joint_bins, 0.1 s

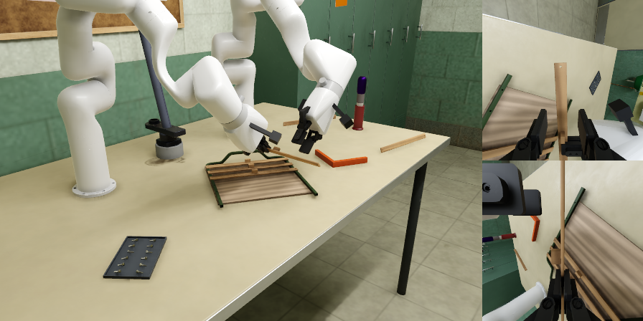R joints 24 7 3 132 71 42 -29, 455 -13 143, 0 71 -70, 0 -70 -71, 3. L joints 34 19 -18 113 65 55 -25, 556 41 165, 0 -70 -71, 1 -71 70, 44. Camera 1127 -812 512, -64 68 -37, 73 68 -2

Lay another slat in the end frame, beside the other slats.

128 128 128 128 128 128 128 0 129 131 130 127 131 126 130 124
